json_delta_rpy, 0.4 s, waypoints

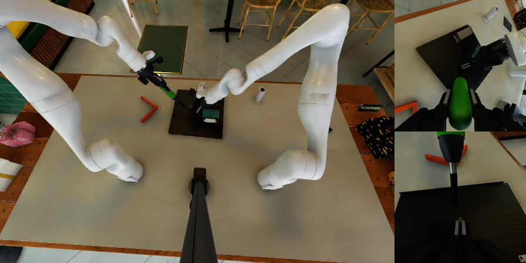R 427 57 59, 11 60 -79, 98 -18 -1, 2. L 443 198 191, -10 -57 -82, -58 -64 51, 31. Camera -98 3 805, 45 2 -89, 5 -100 0

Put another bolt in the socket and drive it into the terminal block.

{"right": {"position": {"x": -0.2, "y": 12.0, "z": -2.8}, "rotation": {"roll": 0.9, "pitch": -0.4, "yaw": 0.6}, "grip": 0.00}, "left": {"position": {"x": 0.2, "y": 0.2, "z": 0.8}, "rotation": {"roll": -0.2, "pitch": 0.0, "yaw": 0.0}, "grip": 0.25}}
